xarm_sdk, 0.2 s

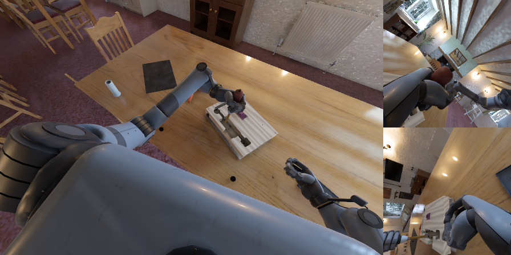R 359 -286 120, 35 94 1, 77 -29 -57, 0, tips 18 39 107, 24 50 109, 6 43 72, -13 41 64. L 429 -44 242, -91 -42 3, -42 91 -2, 0, tips 38 -58 105, 24 -36 71, 6 -35 71, -12 -31 66. Base. Head 21 62. Camera 110 23 648, 44 17 -88, 36 -93 0
right.set_servo_cartesian([358.9, -286.5, 119.9, -89.4, -55.6, -21.2])
right.set_gripper_position(0)
right.move_thumb(17.6, 39.2, 107.4)
right.move_index(24.2, 50.0, 108.7)
right.move_middle(5.6, 43.5, 72.4)
right.move_ring(-13.2, 40.6, 64.2)
left.set_servo_cartesian([428.7, -44.1, 242.4, -29.6, -87.8, 54.6])
left.set_gripper_position(0)
left.move_thumb(38.3, -58.2, 105.0)
left.move_index(24.0, -36.3, 71.2)
left.move_middle(5.6, -35.5, 70.7)
left.move_ring(-12.3, -31.2, 65.6)
base.move(0.0, 0.0, 0.0)
head.move(21.0, 62.2)

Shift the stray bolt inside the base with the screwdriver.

right.set_servo_cartesian([358.7, -286.4, 120.1, -89.4, -55.6, -21.3])
right.move_thumb(17.8, 39.6, 107.2)
right.move_index(24.2, 49.6, 108.4)
right.move_middle(5.6, 43.5, 71.8)
right.move_ring(-13.2, 40.6, 64.3)
left.set_servo_cartesian([428.3, -43.9, 242.7, -35.7, -88.1, 60.8])
left.move_thumb(36.9, -64.7, 101.8)
left.move_index(25.0, -43.3, 55.2)
left.move_middle(5.6, -43.3, 57.5)
left.move_ring(-13.3, -41.1, 54.4)
